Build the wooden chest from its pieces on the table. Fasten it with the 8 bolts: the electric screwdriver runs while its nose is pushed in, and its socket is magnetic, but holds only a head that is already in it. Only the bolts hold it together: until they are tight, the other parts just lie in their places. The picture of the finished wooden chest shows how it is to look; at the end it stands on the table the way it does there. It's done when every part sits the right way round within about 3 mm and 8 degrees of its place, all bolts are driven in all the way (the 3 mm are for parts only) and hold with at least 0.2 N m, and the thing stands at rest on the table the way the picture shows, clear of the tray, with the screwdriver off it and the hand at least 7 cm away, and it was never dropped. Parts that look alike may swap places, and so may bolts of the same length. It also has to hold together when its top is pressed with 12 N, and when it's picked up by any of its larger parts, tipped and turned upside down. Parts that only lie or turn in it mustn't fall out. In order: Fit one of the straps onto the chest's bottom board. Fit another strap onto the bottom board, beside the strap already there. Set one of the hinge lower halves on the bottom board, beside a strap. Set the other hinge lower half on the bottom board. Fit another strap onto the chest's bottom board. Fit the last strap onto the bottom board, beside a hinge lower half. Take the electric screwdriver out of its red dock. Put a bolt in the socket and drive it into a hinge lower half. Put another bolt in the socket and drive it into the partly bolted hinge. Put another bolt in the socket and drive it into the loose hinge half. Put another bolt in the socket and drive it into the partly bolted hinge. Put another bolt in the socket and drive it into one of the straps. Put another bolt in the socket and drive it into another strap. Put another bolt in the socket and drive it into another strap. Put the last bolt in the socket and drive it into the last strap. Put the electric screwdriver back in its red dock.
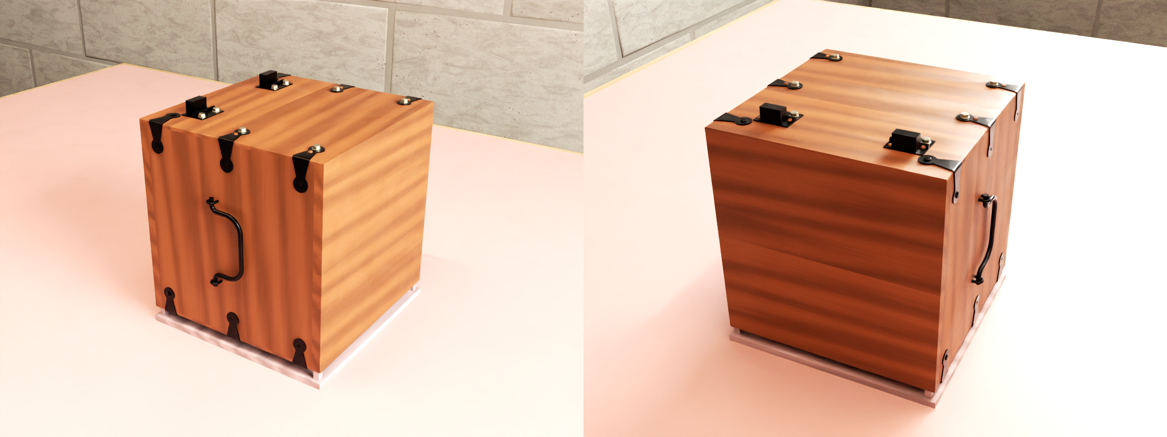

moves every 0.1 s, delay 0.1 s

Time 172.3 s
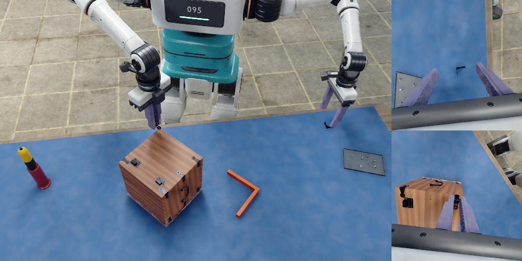C552 R467715427502600499564499577014e416626479 L630760473495600494483505598090e634667548

L500502500
hold
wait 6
R500501500
R500503500
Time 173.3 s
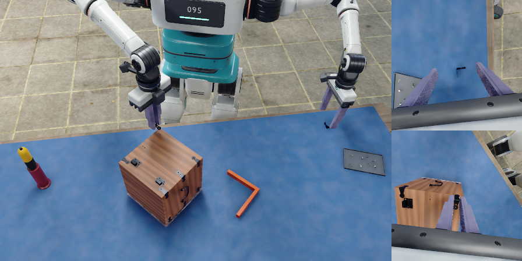C552 R467715427502600499564499577014e416627478 L630761472496600494483505598090e634668547

R499507500
R499511500500499500500
R499512501
R500511501
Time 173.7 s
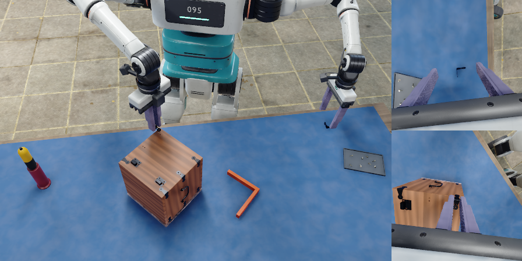C552 R466718427502600499564499577014e416628478 L630761472496600494483505598090e634668547

R500509500
R501506499
R502503499
R501501499
